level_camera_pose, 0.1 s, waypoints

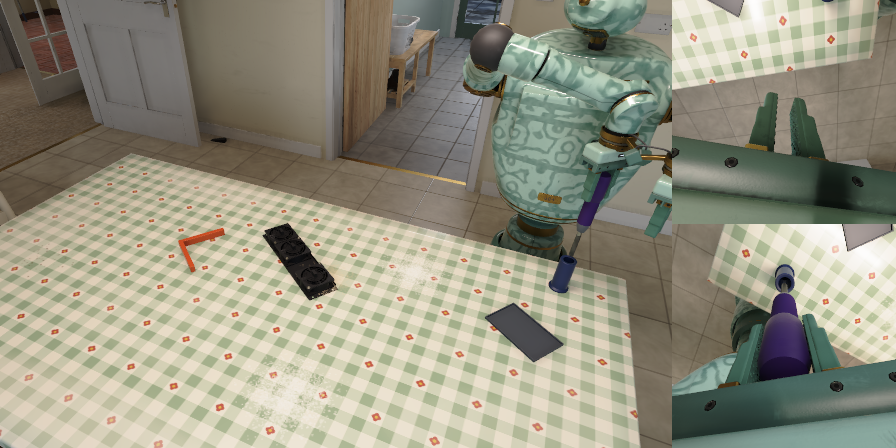R 585 537 875, 0 100 0, -95 0 -32, 37. L 630 526 731, 0 100 0, 73 0 69, 15. Base. Camera 821, 0 58 81, 100 -1 0
R646634469500600500405500468037 L658632433500600500573500569015 B500500500

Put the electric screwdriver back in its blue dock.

R646634469501600499405500469000 L658632433500600500573500568015
